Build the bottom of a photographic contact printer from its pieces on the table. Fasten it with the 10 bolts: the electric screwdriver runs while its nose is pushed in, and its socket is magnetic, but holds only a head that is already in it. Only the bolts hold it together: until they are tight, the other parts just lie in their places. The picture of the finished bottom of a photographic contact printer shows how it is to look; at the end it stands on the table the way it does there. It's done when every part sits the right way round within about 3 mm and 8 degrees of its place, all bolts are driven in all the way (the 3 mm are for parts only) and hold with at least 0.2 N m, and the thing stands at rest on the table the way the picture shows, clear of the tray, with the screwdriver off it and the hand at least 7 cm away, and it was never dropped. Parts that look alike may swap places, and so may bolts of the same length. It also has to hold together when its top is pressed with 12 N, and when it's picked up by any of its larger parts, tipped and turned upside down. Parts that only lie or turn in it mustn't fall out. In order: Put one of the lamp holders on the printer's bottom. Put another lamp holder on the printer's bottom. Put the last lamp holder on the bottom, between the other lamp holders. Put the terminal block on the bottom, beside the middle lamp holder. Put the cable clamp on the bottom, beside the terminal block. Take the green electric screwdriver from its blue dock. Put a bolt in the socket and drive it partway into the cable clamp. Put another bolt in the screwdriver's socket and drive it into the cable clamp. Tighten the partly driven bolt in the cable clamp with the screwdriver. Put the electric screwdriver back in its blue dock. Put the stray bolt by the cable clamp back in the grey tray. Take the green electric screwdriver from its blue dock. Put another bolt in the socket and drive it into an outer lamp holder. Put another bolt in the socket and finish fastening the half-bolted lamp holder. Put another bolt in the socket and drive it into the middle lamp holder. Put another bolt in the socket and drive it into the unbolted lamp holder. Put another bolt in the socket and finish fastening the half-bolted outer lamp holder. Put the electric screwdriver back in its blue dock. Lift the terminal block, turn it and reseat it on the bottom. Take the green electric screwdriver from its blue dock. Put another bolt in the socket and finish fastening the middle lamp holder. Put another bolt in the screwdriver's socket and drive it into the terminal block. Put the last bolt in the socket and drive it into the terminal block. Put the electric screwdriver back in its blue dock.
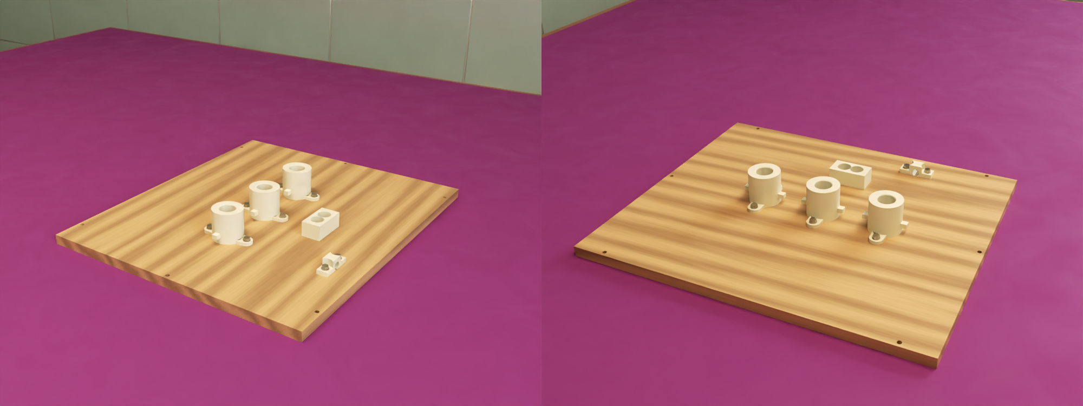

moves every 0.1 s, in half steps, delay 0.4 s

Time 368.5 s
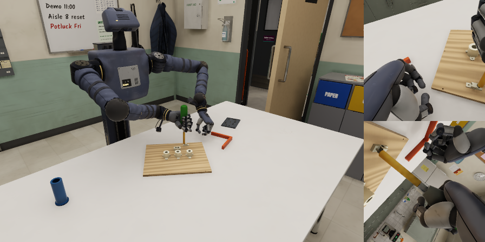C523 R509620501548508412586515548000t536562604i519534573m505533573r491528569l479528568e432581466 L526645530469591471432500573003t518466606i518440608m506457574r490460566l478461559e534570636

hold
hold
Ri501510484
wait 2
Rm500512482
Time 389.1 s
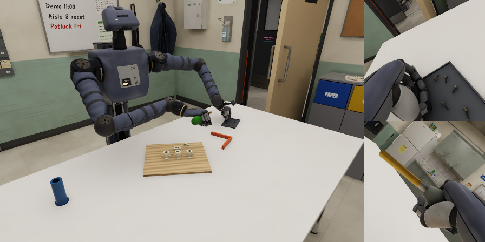C523 R531615489551580469580443484000t536562604i519534573m506533573r492528569l479528568e417600467 L582656604520598501449511415000t518462604i519444606m506456567r490459560l479460554e531567642

hold
Li500501500
Lt500500501i500501500
R500500500500500500500 L500500500
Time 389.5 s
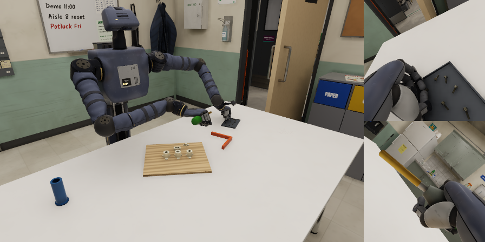C523 R531615489551580469580443484000t536562604i520534573m506533573r492528569l479528568e417600467 L582656604520598501449511415000t518461604i519445606m506456566r490458560l479460554e531567642

Li500501500
Lt500499501
hold
Ri501510484 Lt500499500i500502499
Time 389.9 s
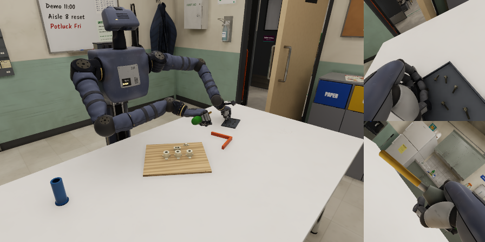C523 R531615489551580469580443484000t536562604i520534573m506533573r492528569l479528568e417600467 L582656604520598501449511415000t518460604i519446607m506456566r490458560l479460554e531567642

hold
hold
L499502503
L500502504
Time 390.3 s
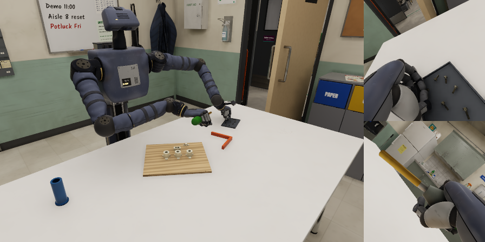C523 R531615489551580469580442484000t536562604i520534573m506533573r492528569l479528568e417600467 L582656604520598501449511415000t518460605i519446607m506456566r490458560l479460554e531567642

hold
Rr497516486 L500502504
hold
hold
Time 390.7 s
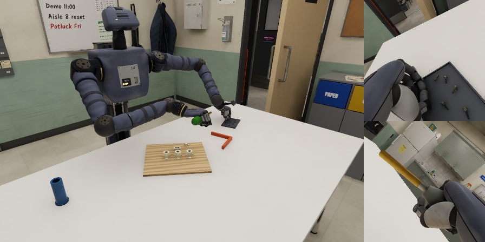C523 R531615489551580469580442484000t536562604i519534573m506533573r492528569l479528568e417600467 L582656604520598501449511415000t518460605i519446607m506456566r490458560l479460554e531567642

hold
Rr498516486
Ri502510484
hold
Rm499512482
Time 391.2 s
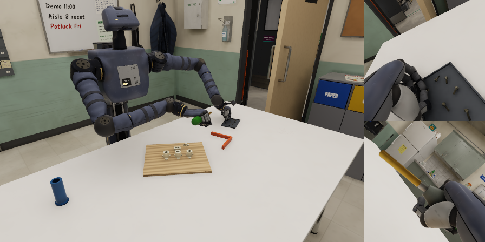C523 R531615489551580469580442484000t536562604i520534573m505533573r491528569l479528568e417600467 L582656605520598501449511415000t518460605i519446607m506456566r490458560l479460554e531566643

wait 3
Rr498516486 L499498503
L498492501
Rm500512482 L496484497499502498500
L491474487496510500500
L486468473492520502500i500501500
L477468456488532504500i500501500
L468470442485542506500t500499500
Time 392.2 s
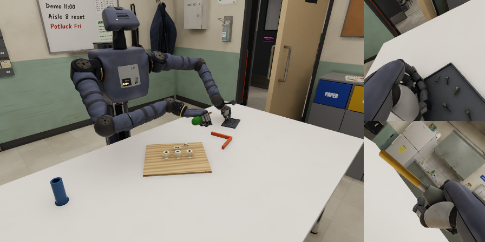C523 R531615489551580469580442484000t536562604i520534573m505533573r491528569l479528568e417600467 L582655605520598501449511415000t518460605i519446607m506456566r490458560l479460554e531566643

L463474429480552506500
L460476419479556507500
L457474417479558507500i500502499
Ri501510484m500512483 L455472417477560508500
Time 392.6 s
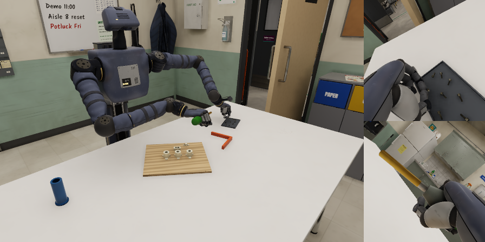C523 R531615489551580469580442484000t536562604i520534573m505533573r491528569l479528568e417600467 L578649597518598491434505425000t518460605i519447607m506456566r490458560l479460554e529562647

L457474417477560508500t500498499
L459476417477560508500
L458476416477560508500
L458476414477560508500
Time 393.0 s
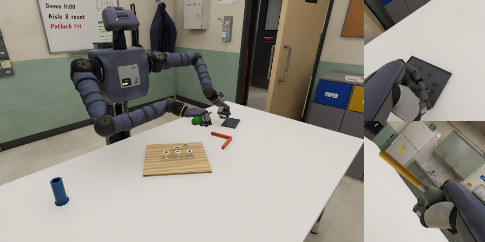C523 R531615489551580469580442484000t536562604i520534573m505533573r491528569l479528568e417600467 L569643580505596472410492458000t518460605i519447607m506456566r490458560l479460554e526558651

L456476410477560508500
L457476408480558508500
L461478417481552507500
L467482427480546506500
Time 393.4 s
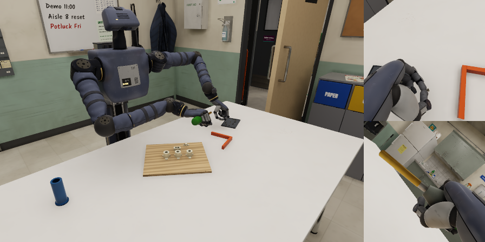C523 R531615489551580469580442484000t536562604i519534573m506533573r491528569l479528568e417600467 L559638561484590459401483502000t518460605i519447607m506456566r490458560l479460554e525556653

Ri502510484 L477486447484534504500
L486490464490522503500
L493494481496512502500
hold
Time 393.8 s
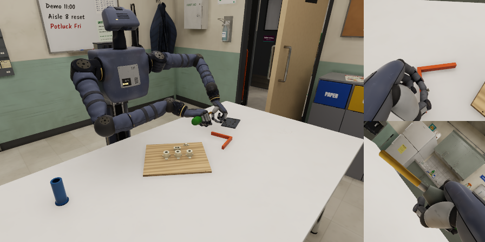C523 R531615489551580469580442484000t536562604i519534573m506533573r491528569l479528568e417600467 L549633543462582458412481544000t518460605i519447607m506456566r490458560l479460554e528560648

hold
hold
Rr499516486
Rm499512483
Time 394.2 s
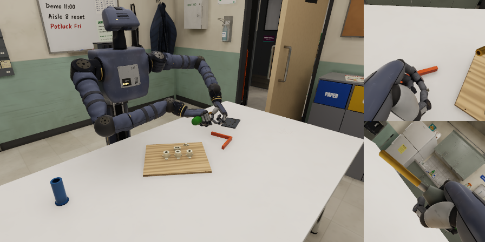C523 R531615489551580469580442484000t536562604i520534573m506533573r491528569l479528568e417600467 L546632536454579459420483557000t518460605i519447607m506456566r490458560l479460554e531563644

Rr498516486
hold
hold
hold
hold
Ri501510484
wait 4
Rm500512483
hold
hold
R500498504497500499500 L500500500501502502500
R503502510493500499500 L500500500505504509500
R507508517485500497500l499511476 L502500499512508519500e513502477
R510514528476502492500 L504502498519514528500
R513520538470502491500 L503500496520516530500
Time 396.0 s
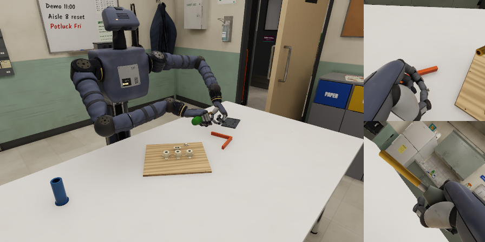C523 R531615489551580468580442484000t536562604i519534573m506533573r492528569l479528568e417600467 L546632536454579459420482557000t518460605i519447607m506456566r490458560l479460554e531563644

R517520545469502489500i502510484 L499500498516512526500
R515518542470502491500 L500500500510508515500
R512514536476502492500
R508510525487502496500e517504520 L500498500
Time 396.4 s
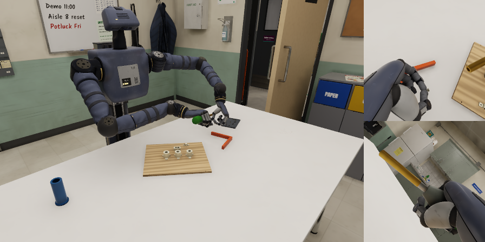C523 R533617493555573458577437492000t536562604i519534573m505533573r492528569l479528568e419602470 L546632536439574471428465560000t518460605i519447607m506456566r490458560l479460554e533564640

R506504515495500498500l500511476
hold
R499498503
Rr497516486
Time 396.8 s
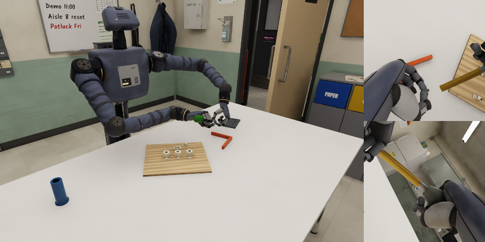C523 R536621501558559444573432504000t536562604i520534573m506533573r492528569l479527568e424606479 L546632537431569479435454561000t518460605i519447607m506456566r490458560l479460554e535566635

hold
hold
Rr498516486
hold
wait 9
